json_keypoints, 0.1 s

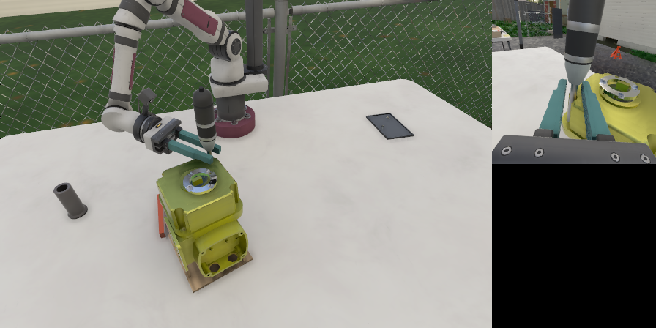R 412 -109 207, 60 78 -15, 79 -61 -2, 23. Camera 866 -125 561, -74 15 -65, 22 97 -4
{"arm": {"points": [339.4, -202.7, 225.0, 395.0, -95.7, 207.7, 428.7, -121.9, 206.7]}}

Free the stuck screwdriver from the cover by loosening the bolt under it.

{"arm": {"points": [326.1, -191.8, 225.2, 397.0, -94.1, 207.9, 426.4, -125.0, 207.1]}}
